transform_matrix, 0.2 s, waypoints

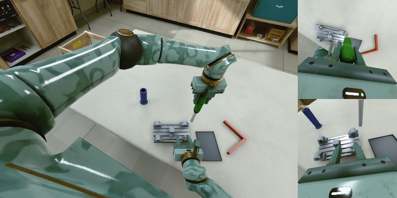R 419 40 61, 77 44 -47, 50 -86 0, 39. L 527 35 230, 1 0 -100, 50 -86 1, 36. Base. Camera 99 38 718, 53 31 -79, 50 -87 0
right matrix: 0.402 0.502 0.766 0.419 0.238 -0.865 0.442 0.040 0.884 0.005 -0.467 0.061; gripper: 0.039
left matrix: 0.864 0.503 0.006 0.527 0.503 -0.864 -0.004 0.035 0.003 0.006 -1.000 0.230; gripper: 0.036
base: 0.000 0.000 0.000

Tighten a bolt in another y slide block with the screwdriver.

right matrix: 0.406 0.502 0.764 0.419 0.238 -0.865 0.442 0.040 0.882 0.002 -0.470 0.060
left matrix: 0.865 0.502 0.004 0.527 0.502 -0.865 -0.004 0.035 0.001 0.005 -1.000 0.231; gripper: 0.026
